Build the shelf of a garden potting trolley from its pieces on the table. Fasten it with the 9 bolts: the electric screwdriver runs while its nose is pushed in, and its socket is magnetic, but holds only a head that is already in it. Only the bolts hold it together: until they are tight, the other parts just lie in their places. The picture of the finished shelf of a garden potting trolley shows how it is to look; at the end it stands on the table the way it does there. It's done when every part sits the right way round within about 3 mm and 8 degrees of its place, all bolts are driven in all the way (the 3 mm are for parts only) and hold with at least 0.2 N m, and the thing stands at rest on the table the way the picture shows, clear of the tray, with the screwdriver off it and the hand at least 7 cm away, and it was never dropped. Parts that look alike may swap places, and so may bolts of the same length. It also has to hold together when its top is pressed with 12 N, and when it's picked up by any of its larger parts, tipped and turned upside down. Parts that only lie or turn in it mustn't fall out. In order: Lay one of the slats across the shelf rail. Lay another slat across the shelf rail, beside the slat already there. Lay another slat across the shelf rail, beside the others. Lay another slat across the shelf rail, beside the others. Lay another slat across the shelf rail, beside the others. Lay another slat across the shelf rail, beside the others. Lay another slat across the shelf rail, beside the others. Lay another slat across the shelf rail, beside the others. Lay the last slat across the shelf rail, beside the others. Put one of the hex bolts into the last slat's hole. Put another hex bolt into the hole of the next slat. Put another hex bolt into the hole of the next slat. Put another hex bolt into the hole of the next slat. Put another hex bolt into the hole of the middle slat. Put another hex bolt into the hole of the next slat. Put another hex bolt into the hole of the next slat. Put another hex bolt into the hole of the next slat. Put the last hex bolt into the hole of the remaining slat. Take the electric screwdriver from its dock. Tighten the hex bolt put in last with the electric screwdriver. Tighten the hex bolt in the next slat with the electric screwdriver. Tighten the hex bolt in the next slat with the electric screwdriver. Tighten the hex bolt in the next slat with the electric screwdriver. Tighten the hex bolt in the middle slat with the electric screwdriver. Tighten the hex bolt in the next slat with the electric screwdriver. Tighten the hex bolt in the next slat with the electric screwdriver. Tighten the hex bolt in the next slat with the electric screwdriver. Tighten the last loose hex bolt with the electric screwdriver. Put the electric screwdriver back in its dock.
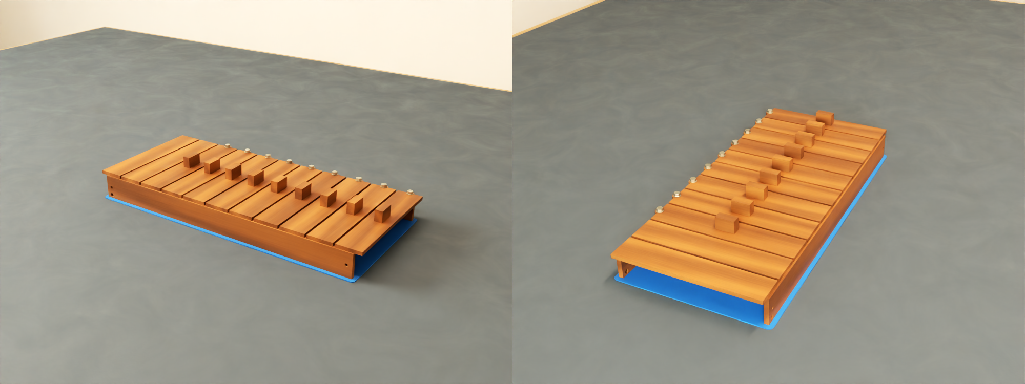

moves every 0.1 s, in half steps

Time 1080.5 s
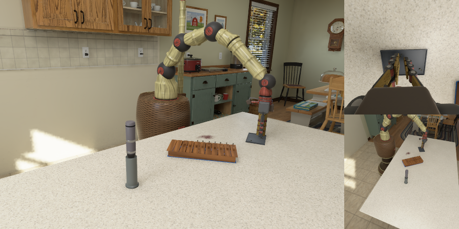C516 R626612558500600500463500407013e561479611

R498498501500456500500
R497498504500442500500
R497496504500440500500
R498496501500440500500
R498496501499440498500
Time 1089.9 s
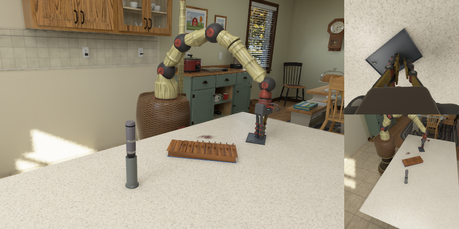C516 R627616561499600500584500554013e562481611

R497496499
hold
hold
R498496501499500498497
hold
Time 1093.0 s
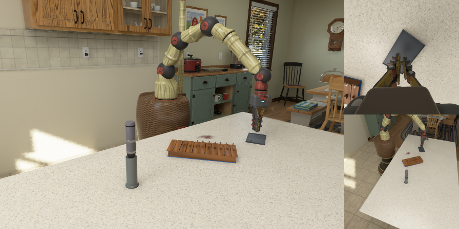C516 R619604558501600500599499516006e554471613

R436484478501562502500
R437488480501562502500
R437490480501562502500
R435492481500560500500
R435494481500560500500
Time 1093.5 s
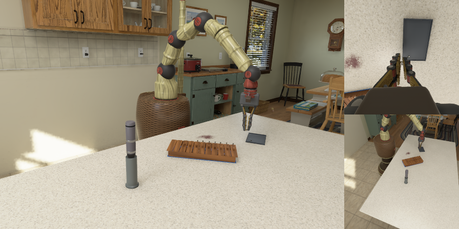C516 R603602552501600500592499462006e545466611

R435496481500562500500
R435496481501562502500
R436496478500562500500
R436496478500562500500
R434496479500562500500
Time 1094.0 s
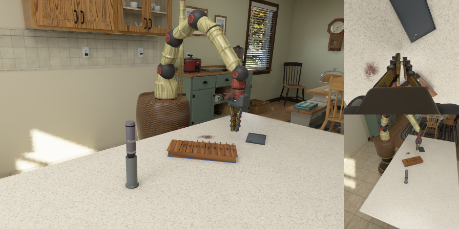C516 R587602547502600500559499419006e537463609

R434496479501560502500
R435498481501560502500
R438498479501562502500
R438498479500562500500
R438496479500562500500
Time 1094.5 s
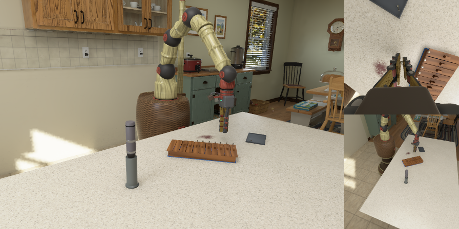C516 R571602541502600500508500400006e529461607

R438496479500562500500
R437496480501562502500
R437498480501560502500
R437498480500560500500
R438498481500562500500
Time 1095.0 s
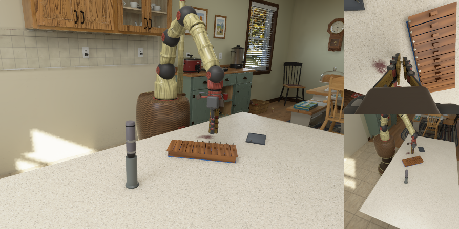C516 R557602536502600500460501408006e521460605

R438496481500562500500
R439496480501562502500
R438496479501562502500
R439498480501562502500
R439500480498560501500
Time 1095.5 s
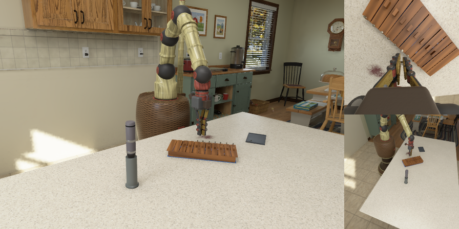C516 R541602530502600500418502443006e514460602

R440502482498560501500
R440502482500562500500
R440504482503562501500
R442506481501560502500
R446512484500556500500
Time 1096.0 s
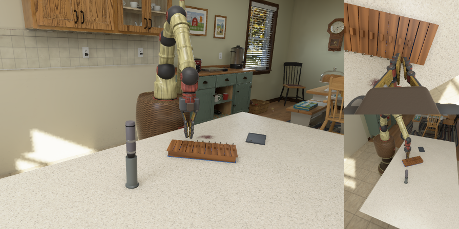C516 R524604525502600500400502499006e507461599

R458514489498548501500
R476514497500532500500
R491508500501516502500
R499506503500506500500
R499502503498502501500
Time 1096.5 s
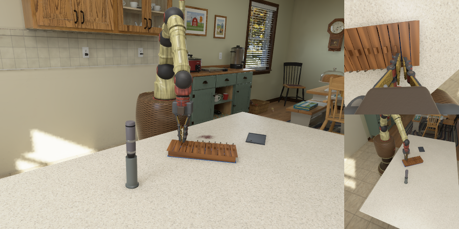C516 R518607523502600500403502524006e505464596

R497500504
R499498503
R499500503
hold
hold
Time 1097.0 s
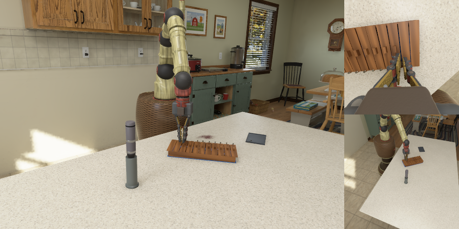C516 R518608523502600499403502524006e505464596

hold
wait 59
R501498502500502500500
R500502500500504500500
hold
R499500503
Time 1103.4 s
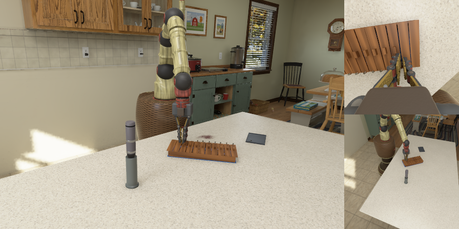C516 R518609522502600499403502526006e505464595

hold
hold
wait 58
R501496502500500500504
hold
hold
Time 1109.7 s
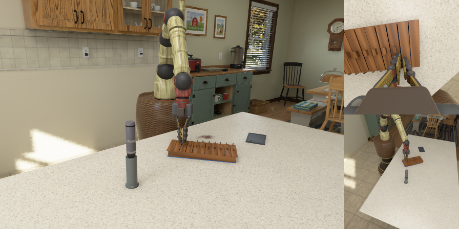C516 R518609523502600499403502526006e505464595

R499496503
hold
hold
hold
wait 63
R498496505500508500500
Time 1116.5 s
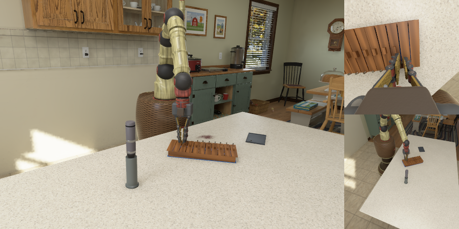C516 R518609523502600499403502526010e505464595

R498496508500516500500
R498496505500514500500
R500496504
R499498503
R500500504
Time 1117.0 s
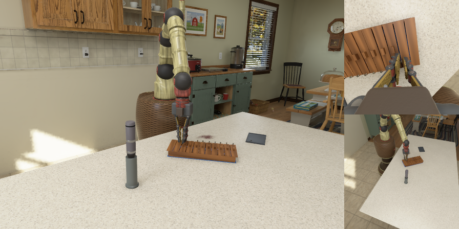C516 R517609523502600499406502534010e505464596

R499500503
R501500502
hold
hold
hold
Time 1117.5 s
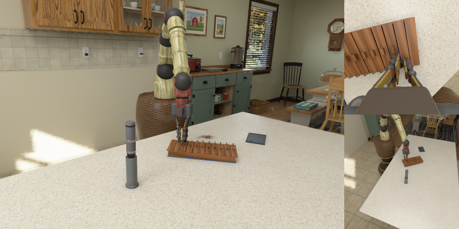C516 R517609523501600499406502534010e505464595

hold
hold
hold
hold
hold
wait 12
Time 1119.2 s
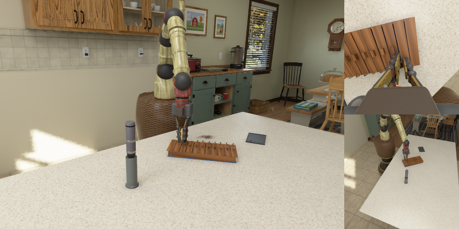C516 R517609523501600500406501534010e505464595

hold
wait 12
R501498502500500500496
hold
hold
hold
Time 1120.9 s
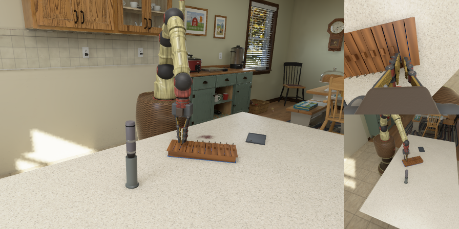C516 R517609523501600500406501534010e505465595

hold
hold
hold
R499498503500500500497
hold
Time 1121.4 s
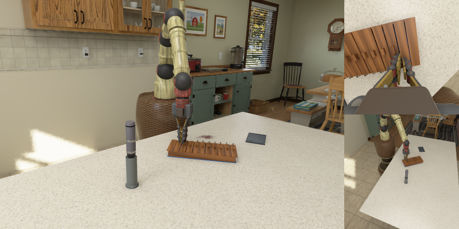C516 R518609523501600500406501534005e505465595

hold
hold
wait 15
R499496503
R499490503
R499484503
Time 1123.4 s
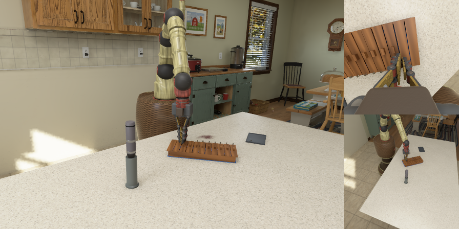C516 R518609523502600500406502534004e505464595

R499478503
R499476503
R501478502
R509480504498496501500
R522482506498490501500
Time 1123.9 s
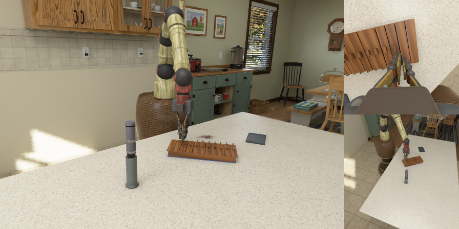C516 R518604524501600499405502532004e505462598

R539484509501486502500
R550490509501482502500
R549498507501482502500
R532504508500484500500
R515504506500490500500
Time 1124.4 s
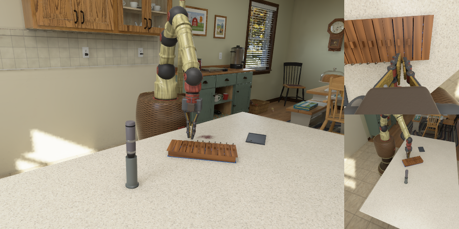C516 R528604525500600500402500519004e510462599

R507502505
R506500503
R504500503
R504500503
hold
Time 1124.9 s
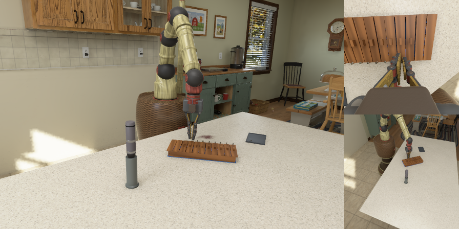C516 R530605525500600500402500517004e511462598

hold
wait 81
R500498504499500503500
R500500509499500510500
R500500509499500510500
R501500506
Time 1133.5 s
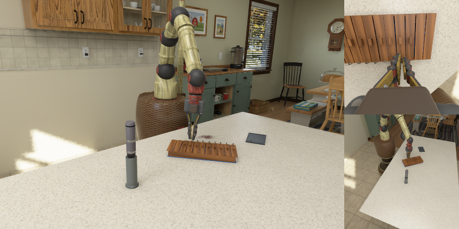C516 R530605526495600499402496518004e512463599

R499500503499500503500
R499502503
hold
R499500503
R499500503
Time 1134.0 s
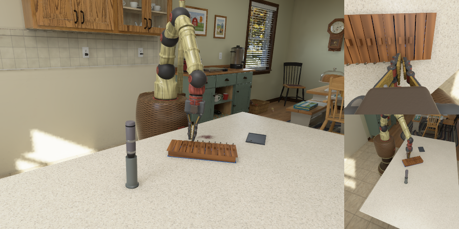C516 R530606526494600499402495518004e513463598

R499502503
hold
R501496502
hold
hold
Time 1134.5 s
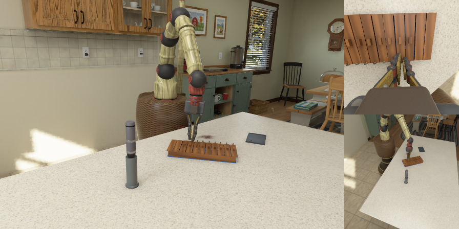C516 R530607526494600499402494518004e513463598

hold
hold
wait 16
R501492502
hold
hold
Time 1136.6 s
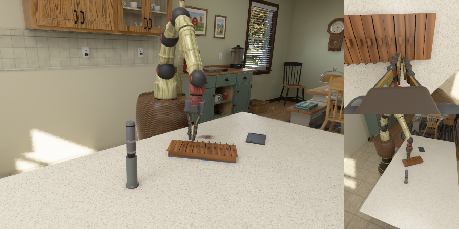C516 R530606526494600499402495518004e513463598

R500498504
R499500503
R499500503
R499500503
R499500503
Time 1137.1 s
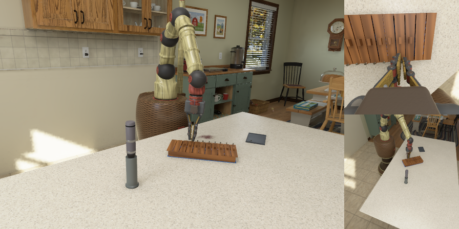C516 R530607526494600499402495518004e513463598

R499502503
hold
R499502503
hold
R500500504
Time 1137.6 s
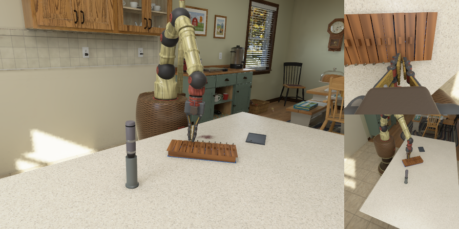C516 R529608526494600499402495518004e513464598

hold
R501500502
R501500502
R499500503
R499502503
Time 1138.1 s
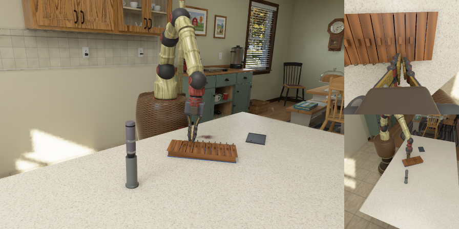C516 R530608526494600499402495518004e513464597

R499496503
hold
hold
hold
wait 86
R501496502500500500505
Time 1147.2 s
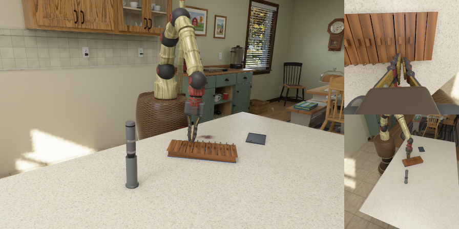C516 R529608526494600499402495518004e513464597

hold
hold
R499498503
hold
hold
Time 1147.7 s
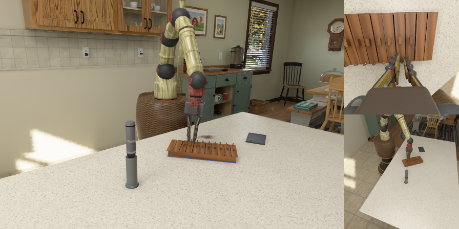C516 R529608526494600499402495518011e513464597

R499486503
R499466503
R519456506499500498500
R552462515498502496500
R583476523500504496540
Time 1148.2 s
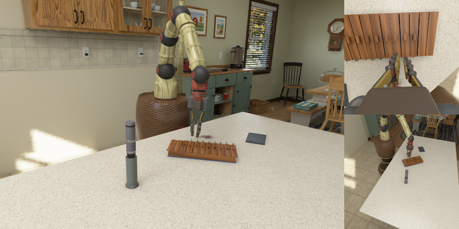C516 R536601528496600499402496518011e514461601

R600484525500504496540
R606490527499504494540
R607494529499506494540
R608496528499506494540
R610496527499506494540
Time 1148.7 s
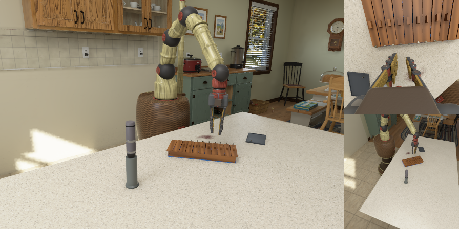C516 R563600534500600498403500523030e525461605

R608498528498504492540
R607496529498506492500
R606496527498506492500
R607498526498506492500
R607502526501508493500
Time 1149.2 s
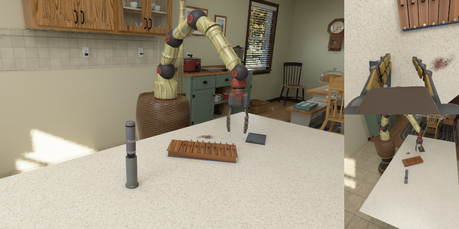C516 R591600541504600496404505528065e537464608

R605506525501508493500
R597514525501508493500
R588520523498508492500
R570526519498508492500
R551534514499508494500
